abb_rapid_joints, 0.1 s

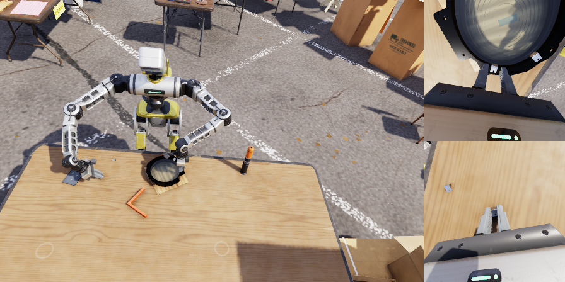R joints 73 48 -97 59 -53 76 -110, 477 -286 24, -19 55 -82, 94 33 1, 13. L joints 91 41 -107 100 -93 73 -32, 443 174 73, 0 0 -100, -100 4 0, 26. Torso joints 375. Base. Camera 1431 153 1396, -67 12 -73, 5 99 12
T_ROB_R: MoveAbsJ [73.3,48.5,-97.3,59.2,-53.3,76.0,-110.1], vmax, fine, tool0;
T_ROB_R: g_MoveTo 13.3;
T_ROB_L: MoveAbsJ [90.6,40.7,-107.2,100.3,-92.7,73.4,-32.2], vmax, fine, tool0;
T_ROB_L: g_MoveTo 26.0;
Set_torso [375.3];
Set_base [0.0,0.0,0.0];

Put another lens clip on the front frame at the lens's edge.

T_ROB_R: MoveAbsJ [77.3,48.5,-97.9,64.6,-56.2,76.9,-105.1], vmax, fine, tool0;
T_ROB_R: g_MoveTo 0.0;
T_ROB_L: MoveAbsJ [93.7,44.1,-105.7,102.3,-90.3,76.6,-33.2], vmax, fine, tool0;
T_ROB_L: g_MoveTo 29.2;
Set_base [0.0,-0.1,0.0];
